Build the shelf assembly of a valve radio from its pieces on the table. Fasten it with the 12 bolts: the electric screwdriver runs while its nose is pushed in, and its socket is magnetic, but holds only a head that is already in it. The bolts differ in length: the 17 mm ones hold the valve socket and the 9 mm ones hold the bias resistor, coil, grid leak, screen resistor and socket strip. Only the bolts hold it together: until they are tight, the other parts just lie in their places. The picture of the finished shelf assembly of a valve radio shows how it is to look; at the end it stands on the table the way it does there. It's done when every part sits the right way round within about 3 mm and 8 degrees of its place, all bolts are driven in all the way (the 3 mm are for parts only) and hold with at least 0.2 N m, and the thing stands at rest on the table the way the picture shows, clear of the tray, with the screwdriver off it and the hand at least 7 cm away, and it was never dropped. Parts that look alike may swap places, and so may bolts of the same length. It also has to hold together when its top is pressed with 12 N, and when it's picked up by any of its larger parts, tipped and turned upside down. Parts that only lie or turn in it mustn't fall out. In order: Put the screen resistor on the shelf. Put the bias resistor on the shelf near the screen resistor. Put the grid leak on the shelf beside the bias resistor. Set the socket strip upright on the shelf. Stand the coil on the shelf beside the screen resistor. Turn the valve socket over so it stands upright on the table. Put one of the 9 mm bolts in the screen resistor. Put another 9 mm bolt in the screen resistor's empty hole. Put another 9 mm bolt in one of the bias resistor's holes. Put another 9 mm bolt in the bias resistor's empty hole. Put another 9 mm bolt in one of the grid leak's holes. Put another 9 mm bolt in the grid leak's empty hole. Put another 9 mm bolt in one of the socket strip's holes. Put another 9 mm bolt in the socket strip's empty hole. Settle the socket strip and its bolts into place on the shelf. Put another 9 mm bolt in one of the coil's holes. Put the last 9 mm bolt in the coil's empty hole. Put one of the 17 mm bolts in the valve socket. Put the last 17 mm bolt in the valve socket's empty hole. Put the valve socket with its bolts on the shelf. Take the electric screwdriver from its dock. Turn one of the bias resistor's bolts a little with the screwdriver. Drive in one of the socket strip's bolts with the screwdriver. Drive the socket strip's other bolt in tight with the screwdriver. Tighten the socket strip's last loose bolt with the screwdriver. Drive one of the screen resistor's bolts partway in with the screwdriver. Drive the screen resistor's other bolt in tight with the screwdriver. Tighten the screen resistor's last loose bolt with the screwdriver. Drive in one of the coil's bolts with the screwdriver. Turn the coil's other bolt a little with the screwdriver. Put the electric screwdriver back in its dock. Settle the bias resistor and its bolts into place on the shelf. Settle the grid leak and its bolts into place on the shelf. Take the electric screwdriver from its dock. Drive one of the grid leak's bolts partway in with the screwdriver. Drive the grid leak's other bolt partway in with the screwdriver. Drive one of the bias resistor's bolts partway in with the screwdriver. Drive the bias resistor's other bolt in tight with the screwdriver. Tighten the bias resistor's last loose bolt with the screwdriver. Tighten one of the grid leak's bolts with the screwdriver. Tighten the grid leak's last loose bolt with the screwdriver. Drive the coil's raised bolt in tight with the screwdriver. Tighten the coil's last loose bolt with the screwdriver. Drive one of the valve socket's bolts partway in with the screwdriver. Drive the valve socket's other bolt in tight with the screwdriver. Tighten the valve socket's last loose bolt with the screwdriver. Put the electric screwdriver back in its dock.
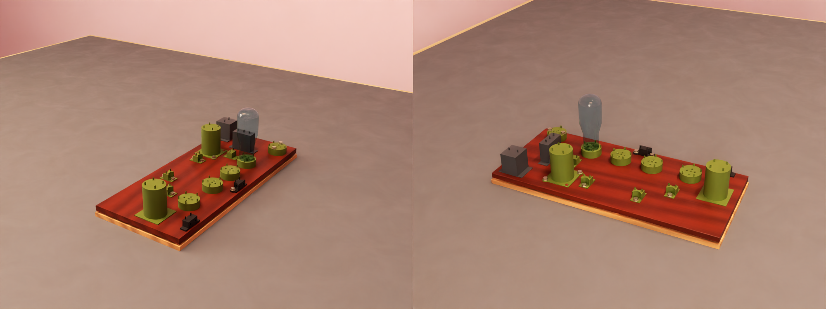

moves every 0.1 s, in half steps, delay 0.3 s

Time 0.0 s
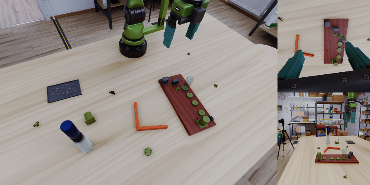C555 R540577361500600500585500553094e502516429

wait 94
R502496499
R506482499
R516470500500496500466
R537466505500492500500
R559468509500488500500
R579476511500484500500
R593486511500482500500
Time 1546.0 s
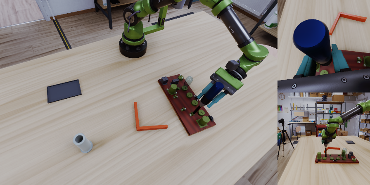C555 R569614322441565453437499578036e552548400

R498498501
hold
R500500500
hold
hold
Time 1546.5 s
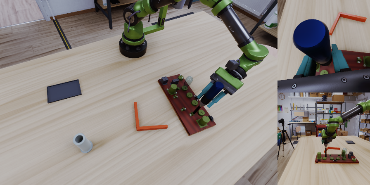C555 R569613322441566453437499578036e552547400

hold
hold
Re510504510
hold
hold
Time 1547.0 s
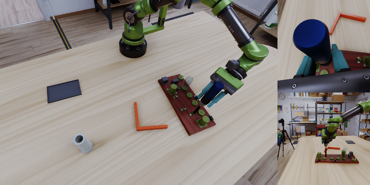C555 R569613322441566453437499578036e552548400

hold
hold
hold
hold
hold
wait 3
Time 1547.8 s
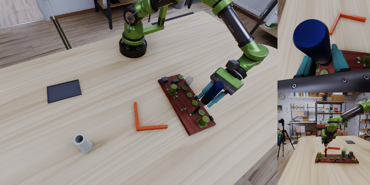C555 R569613322441566453437499578036e553548402

hold
hold
hold
hold
hold
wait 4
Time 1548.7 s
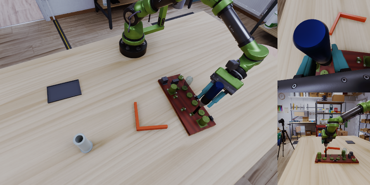C555 R569613322441566453437499578036e553548402

hold
hold
hold
hold
hold
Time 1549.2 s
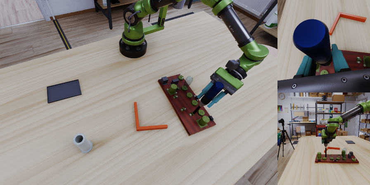C555 R569613322441566453437499578036e553548402

R500496500
R500482500
R494466501
R477456508
R459458516
R447474520497502499500
R443492520
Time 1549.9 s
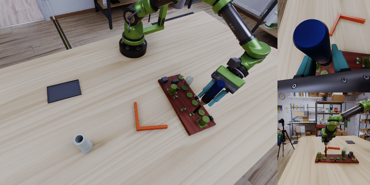C555 R569610322441566453437499578036e552546402

R451506518
R466510512
R481512506
R492510502
hold
